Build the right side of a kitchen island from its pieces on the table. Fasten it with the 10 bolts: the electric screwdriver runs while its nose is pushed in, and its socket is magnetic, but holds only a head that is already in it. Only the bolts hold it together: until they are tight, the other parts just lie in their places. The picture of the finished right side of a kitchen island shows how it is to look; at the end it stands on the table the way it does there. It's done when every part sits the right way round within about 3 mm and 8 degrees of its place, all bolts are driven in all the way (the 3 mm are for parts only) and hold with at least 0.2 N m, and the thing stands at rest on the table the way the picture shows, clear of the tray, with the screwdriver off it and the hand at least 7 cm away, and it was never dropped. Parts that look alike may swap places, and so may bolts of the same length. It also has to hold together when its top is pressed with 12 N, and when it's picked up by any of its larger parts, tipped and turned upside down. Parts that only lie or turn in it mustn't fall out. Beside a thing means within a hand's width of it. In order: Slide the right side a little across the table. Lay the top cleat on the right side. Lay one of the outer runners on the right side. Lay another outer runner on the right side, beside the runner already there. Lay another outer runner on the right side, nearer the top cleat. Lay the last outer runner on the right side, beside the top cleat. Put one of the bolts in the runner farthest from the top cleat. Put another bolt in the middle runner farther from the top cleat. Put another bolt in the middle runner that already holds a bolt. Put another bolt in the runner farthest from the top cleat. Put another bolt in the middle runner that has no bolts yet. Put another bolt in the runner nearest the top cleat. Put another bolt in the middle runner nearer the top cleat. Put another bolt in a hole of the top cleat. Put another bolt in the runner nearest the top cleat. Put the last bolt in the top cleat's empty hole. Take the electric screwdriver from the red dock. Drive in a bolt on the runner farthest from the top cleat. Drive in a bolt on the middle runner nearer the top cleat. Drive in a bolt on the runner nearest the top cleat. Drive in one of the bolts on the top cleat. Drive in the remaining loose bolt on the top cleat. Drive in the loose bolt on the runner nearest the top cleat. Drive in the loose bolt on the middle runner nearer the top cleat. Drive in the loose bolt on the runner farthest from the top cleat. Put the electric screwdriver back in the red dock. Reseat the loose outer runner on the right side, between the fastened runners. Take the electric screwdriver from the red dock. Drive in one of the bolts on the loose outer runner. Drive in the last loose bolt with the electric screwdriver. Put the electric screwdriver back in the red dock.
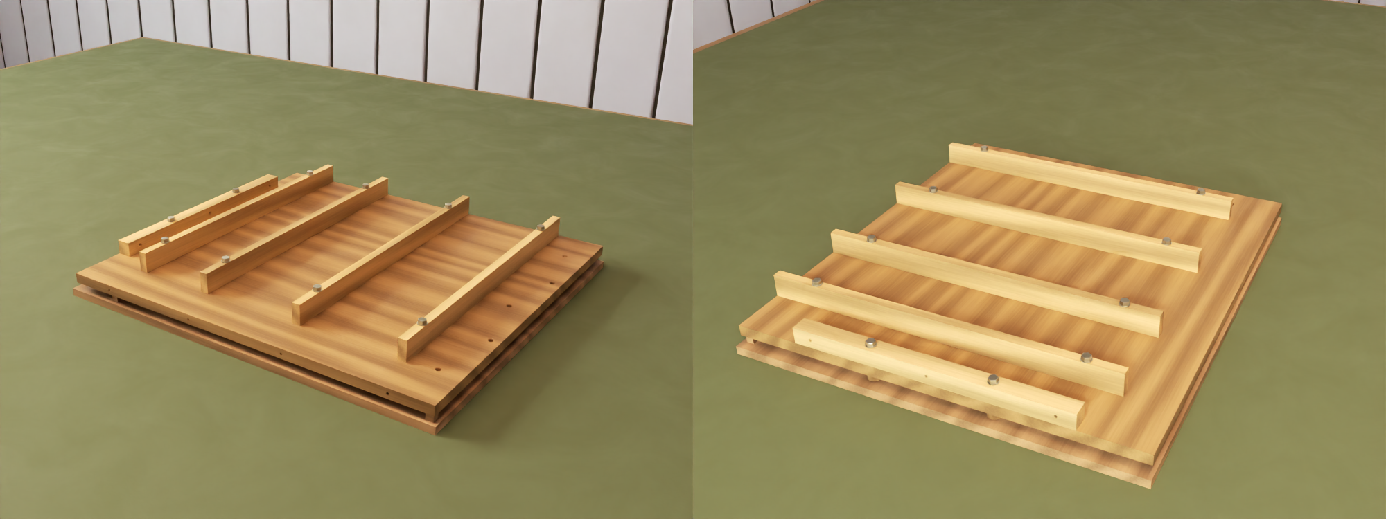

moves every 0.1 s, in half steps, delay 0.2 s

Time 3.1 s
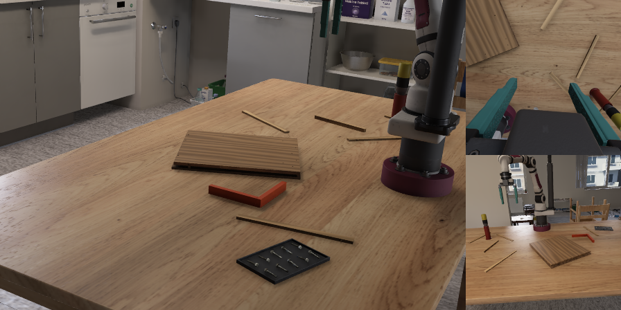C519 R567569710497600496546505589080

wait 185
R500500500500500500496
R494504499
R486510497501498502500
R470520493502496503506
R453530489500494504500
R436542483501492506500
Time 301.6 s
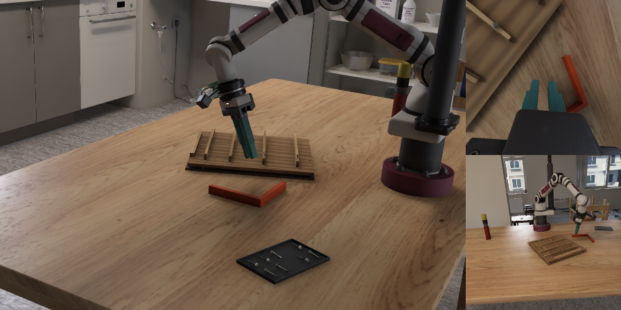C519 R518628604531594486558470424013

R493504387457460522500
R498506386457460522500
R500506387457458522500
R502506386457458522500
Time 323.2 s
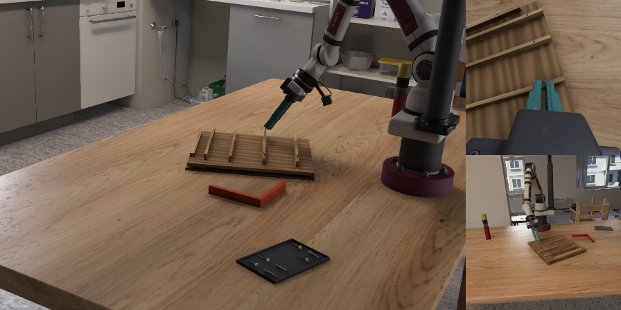C519 R525630684443582498534526591006

R500506500
R499510498
R499510498
R500510500
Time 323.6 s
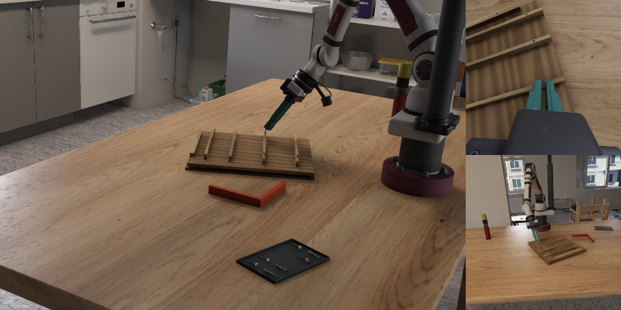C519 R525631684443582498534526591006

R500510500
R498508501
hold
hold
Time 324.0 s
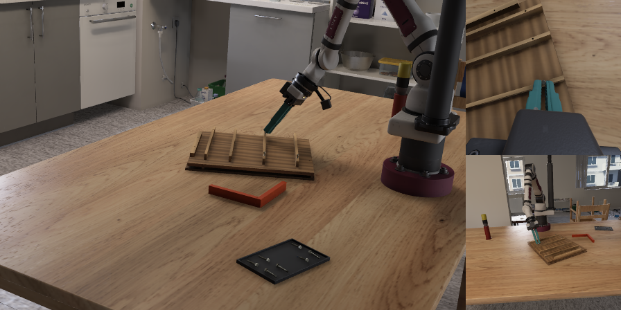C519 R525633684443582498534526591006

hold
hold
hold
hold
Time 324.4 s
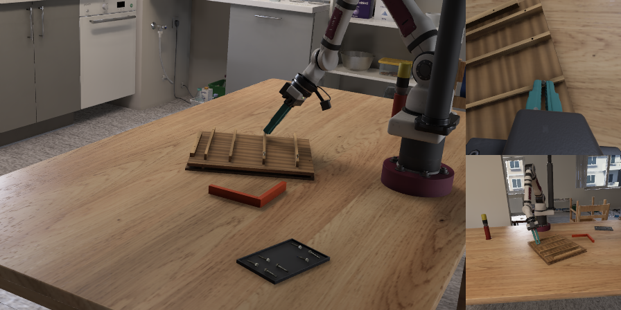C519 R525633684443582498534526591006

R502500499
R503500501499500503500
hold
hold
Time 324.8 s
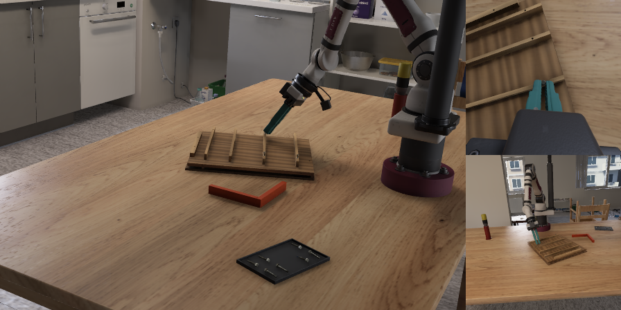C519 R525633684443582497533526591006

hold
hold
hold
hold
